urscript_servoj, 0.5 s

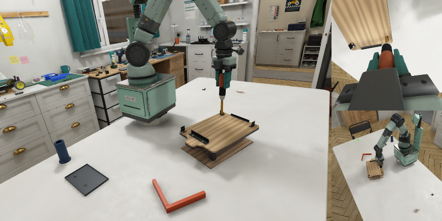R joints -36 26 -27 120 19 38 105, 392 69 235, 0 1 -100, -95 32 0, 34. Camera 717 -763 517, -57 71 -41, 80 59 -8
servoj([-0.6248, 0.4618, -0.4637, 2.0888, 0.3363, 0.6632, 1.8321])
rq_move(162)

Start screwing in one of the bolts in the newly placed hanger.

servoj([-0.6335, 0.4516, -0.4715, 2.0885, 0.3265, 0.6699, 1.8412])
rq_move(189)
